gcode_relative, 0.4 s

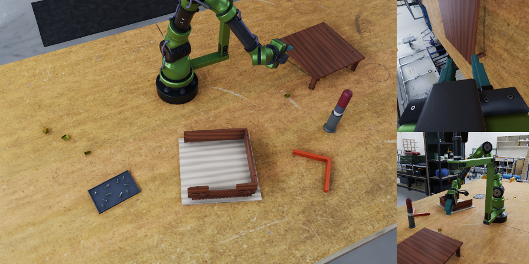R 140 390 171, -33 81 -49, 18 -46 -87, 33. Camera 943 -341 1097, -53 24 -81, 41 91 1

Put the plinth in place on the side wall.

G91 G1 X-22.5 Y26.7 Z-8.1 A5.2 B2.2 C-12.1 S32.6
